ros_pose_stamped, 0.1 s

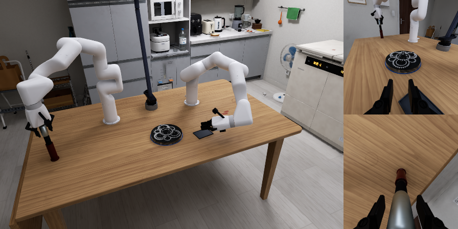R 349 -709 205, -1 1 -100, 53 -85 -2, 60. L 536 188 103, -48 -84 -26, -87 50 0, 30. Camera 1560 -420 902, -80 30 -52, 37 93 -3
right_pose: {position: {x: 0.3492, y: -0.7085, z: 0.2054}, orientation: {x: -0.961, y: -0.276, z: 0.000, w: 0.008}}
right_gripper: {position: 0.0604}
left_pose: {position: {x: 0.5362, y: 0.1878, z: 0.1032}, orientation: {x: 0.397, y: -0.689, z: 0.303, w: 0.526}}
left_gripper: {position: 0.0300}

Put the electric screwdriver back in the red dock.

right_pose: {position: {x: 0.3495, y: -0.7085, z: 0.2057}, orientation: {x: -0.961, y: -0.276, z: 0.000, w: 0.008}}
